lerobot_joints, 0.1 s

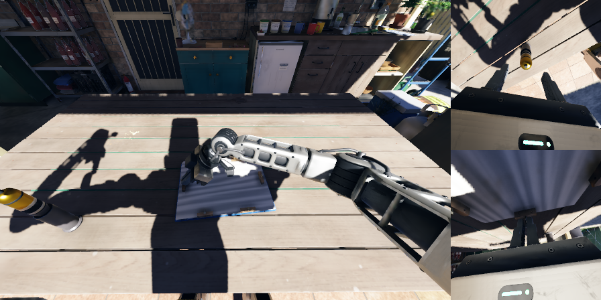R joints 58 12 -80 88 -104 56 151, 387 138 46, -7 63 -78, -99 -13 -1, 6. L joints 123 105 -98 120 -85 115 -27, 257 460 241, 0 0 -100, -69 -72 0, 68. Torso joints 369. Base. Head 1 47. Camera 120 1 481, 68 1 -73, 2 -100 0
{"right_j1.pos": 58.3, "right_j2.pos": 11.8, "right_j3.pos": -79.9, "right_j4.pos": 88.4, "right_j5.pos": -103.5, "right_j6.pos": 56.4, "right_j7.pos": 150.9, "right_grip.pos": 5, "left_j1.pos": 123.2, "left_j2.pos": 105.1, "left_j3.pos": -98.2, "left_j4.pos": 119.9, "left_j5.pos": -85.3, "left_j6.pos": 115.0, "left_j7.pos": -27.1, "left_grip.pos": 62, "t1.pos": 368.6, "forward.pos": 0.0, "left.pos": 0.0, "turn_left.pos": 0.0, "pan.pos": 0.9, "tilt.pos": 47.0}

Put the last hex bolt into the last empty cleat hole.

{"right_j1.pos": 58.1, "right_j2.pos": 11.8, "right_j3.pos": -80.0, "right_j4.pos": 88.3, "right_j5.pos": -103.7, "right_j6.pos": 56.2, "right_j7.pos": 150.8, "right_grip.pos": 0, "left_j1.pos": 123.2, "left_j2.pos": 105.1, "left_j3.pos": -98.2, "left_j4.pos": 119.9, "left_j5.pos": -85.3, "left_j6.pos": 115.0, "left_j7.pos": -27.1, "left_grip.pos": 62, "t1.pos": 368.6, "forward.pos": 0.0, "left.pos": 0.0, "turn_left.pos": 0.0, "pan.pos": 0.9, "tilt.pos": 46.9}
